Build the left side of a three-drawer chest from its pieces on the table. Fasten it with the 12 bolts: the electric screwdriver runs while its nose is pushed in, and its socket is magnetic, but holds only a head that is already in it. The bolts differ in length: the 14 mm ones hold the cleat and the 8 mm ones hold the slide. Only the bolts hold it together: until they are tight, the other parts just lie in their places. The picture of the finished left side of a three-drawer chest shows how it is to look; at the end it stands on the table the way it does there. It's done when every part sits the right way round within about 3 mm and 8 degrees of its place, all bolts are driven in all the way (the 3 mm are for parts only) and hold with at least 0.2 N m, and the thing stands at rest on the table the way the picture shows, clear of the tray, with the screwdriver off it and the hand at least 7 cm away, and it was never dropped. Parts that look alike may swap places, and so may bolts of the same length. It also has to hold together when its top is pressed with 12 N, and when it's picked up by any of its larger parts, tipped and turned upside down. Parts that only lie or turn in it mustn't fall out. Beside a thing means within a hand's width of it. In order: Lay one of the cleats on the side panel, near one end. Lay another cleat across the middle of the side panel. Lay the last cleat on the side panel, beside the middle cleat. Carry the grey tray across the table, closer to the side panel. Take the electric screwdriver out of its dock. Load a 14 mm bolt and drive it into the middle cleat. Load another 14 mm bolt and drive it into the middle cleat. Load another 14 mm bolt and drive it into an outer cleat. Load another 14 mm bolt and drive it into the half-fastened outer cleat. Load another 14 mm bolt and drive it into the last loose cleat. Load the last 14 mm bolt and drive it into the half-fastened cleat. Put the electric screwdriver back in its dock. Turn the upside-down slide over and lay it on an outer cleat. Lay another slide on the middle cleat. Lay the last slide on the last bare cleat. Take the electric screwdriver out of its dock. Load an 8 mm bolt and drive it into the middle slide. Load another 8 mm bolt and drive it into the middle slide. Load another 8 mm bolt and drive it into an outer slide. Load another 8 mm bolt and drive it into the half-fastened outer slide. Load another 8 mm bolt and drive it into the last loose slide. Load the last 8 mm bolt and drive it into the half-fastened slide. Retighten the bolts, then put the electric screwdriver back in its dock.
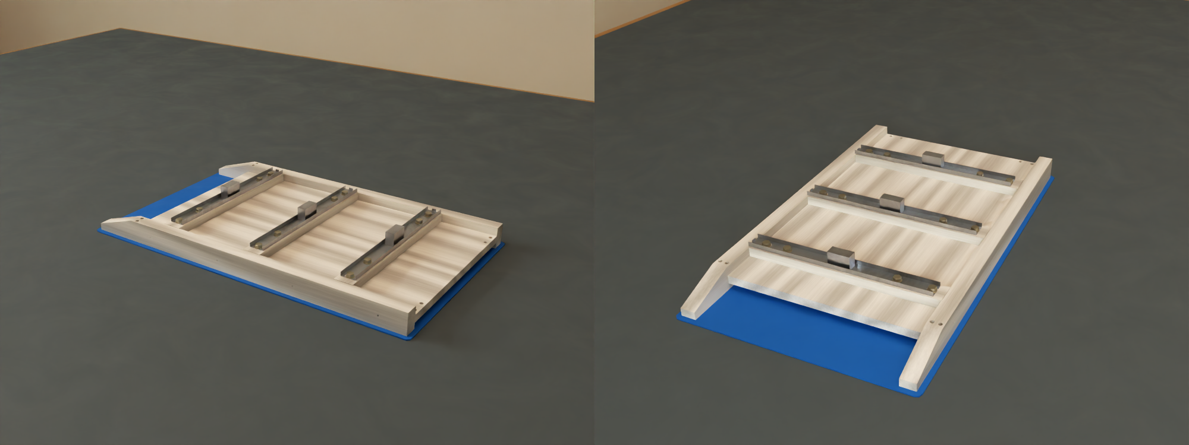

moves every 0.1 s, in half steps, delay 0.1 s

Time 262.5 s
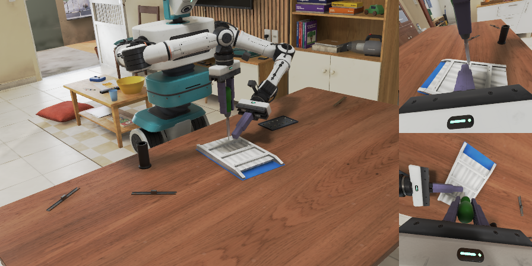C524 R517642614499600499441498419034e443583597 L521668617446544428420501560000e588619731

R476530467500500500500 L484538479503498497500
R490528484 L489536488
R497522495 L494522492500500500500
R498510499 L497512497
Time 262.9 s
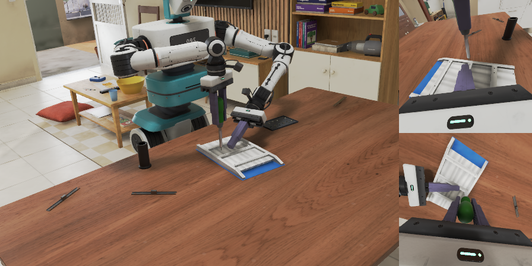C524 R511648606499600499442498419034e435586595 L517675611448547429420502560000e585618722

hold
hold
hold
hold
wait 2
